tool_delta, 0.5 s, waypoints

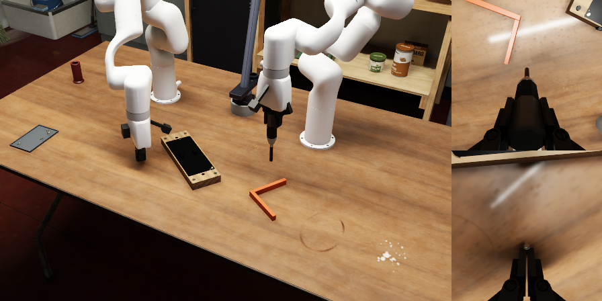R -289 1013 1388, -5 100 -2, 37 0 -93, 2. L 142 823 1311, 0 100 0, -74 0 68, 30. Camera 1049, 0 58 81, 100 0 0

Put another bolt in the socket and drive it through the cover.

R498501493500500500498 L501501499500500500470
